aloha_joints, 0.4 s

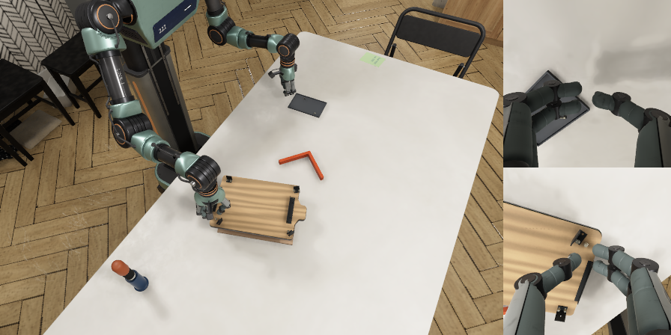R joints 23 27 79 24 -104 135, 518 -424 127, -2 -1 -100, -77 -64 2, 13, tips 0 -16 145, 12 15 146, -12 14 147. L joints 1 3 100 3 -101 -40, 423 254 45, 0 1 -100, -76 66 0, 11, tips 0 14 130, 12 -14 131, -12 -14 131. Torso joints 780. Base. Camera 909 -742 1088, -32 45 -83, 85 52 -5
[0.018, 0.053, 1.745, 0.051, -1.761, -0.707, 0.09, 0.000, 0.014, 0.130, 0.012, -0.014, 0.131, -0.012, -0.014, 0.131, 0.400, 0.465, 1.384, 0.426, -1.816, 2.362, 0.10, 0.000, -0.016, 0.145, 0.012, 0.015, 0.146, -0.012, 0.014, 0.147, 0.780, 0.000, 0.000, 0.000]

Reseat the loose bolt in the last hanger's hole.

[0.017, 0.052, 1.746, 0.051, -1.762, -0.707, 0.08, 0.000, 0.014, 0.130, 0.012, -0.014, 0.131, -0.012, -0.013, 0.131, 0.416, 0.424, 1.321, 0.348, -1.795, 2.350, 0.11, 0.000, -0.016, 0.145, 0.012, 0.015, 0.147, -0.012, 0.015, 0.147, 0.780, 0.000, 0.000, 0.000]
